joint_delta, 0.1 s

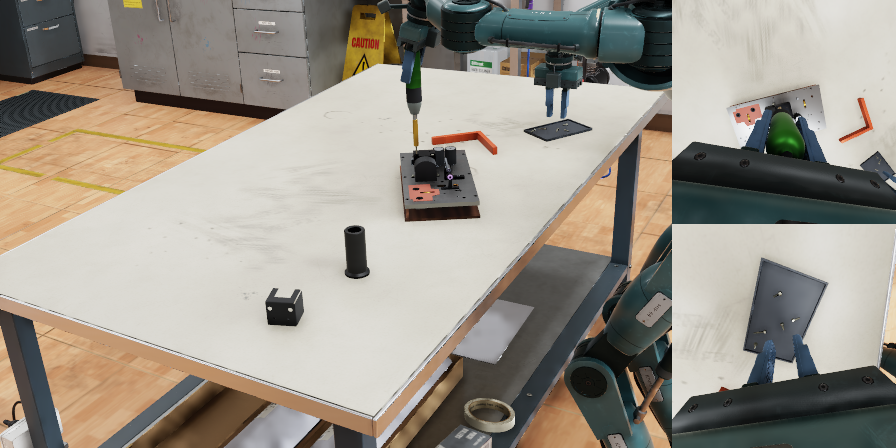R joints 80 70 -107 91 -94 63 114, 429 -424 57, 1 0 -100, -100 1 -1, 26. L joints 92 13 -85 68 -102 88 -121, 594 50 270, 25 1 -97, 7 -100 1, 34. Torso joints 412. Base. Camera -280 1661 776, 51 -75 -42, -84 -53 -7

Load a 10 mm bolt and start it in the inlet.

R497498500498500497500492 L501500501501501501500466 B500500500
